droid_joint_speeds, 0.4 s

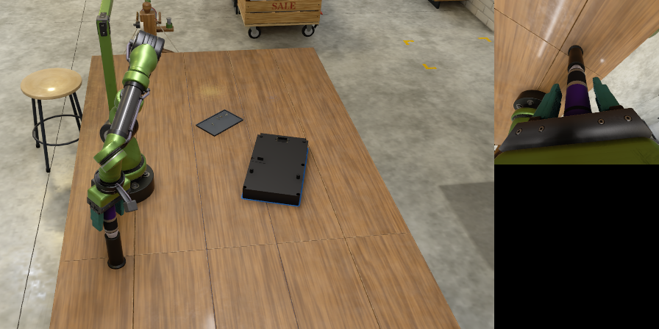R joints 23 22 -77 116 -10 80 96, -23 -305 920, -14 16 -98, -70 -71 -2, 60. Camera 143 -1389 1902, 13 78 -61, 99 -14 3

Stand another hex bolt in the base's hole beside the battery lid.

[-0.02, -0.01, -0.01, -0.08, -0.06, 0.11, -0.01, 0.36]
